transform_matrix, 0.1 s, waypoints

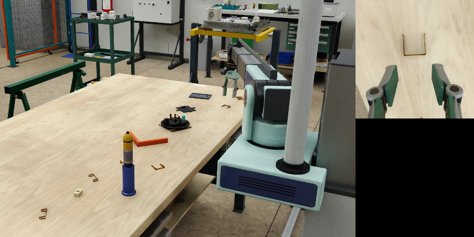R 461 -865 824, 3 15 -99, 99 -17 0, 44. Base. Camera -204 1298 1488, 38 -86 -34, -91 -41 2
matrix: 0.168 0.985 0.029 0.461 0.974 -0.171 0.147 -0.865 0.149 0.004 -0.989 0.824; gripper: 0.044
base: 0.000 0.000 0.000

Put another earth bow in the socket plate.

matrix: 0.173 0.985 0.028 0.461 0.973 -0.175 0.148 -0.861 0.150 0.002 -0.989 0.780
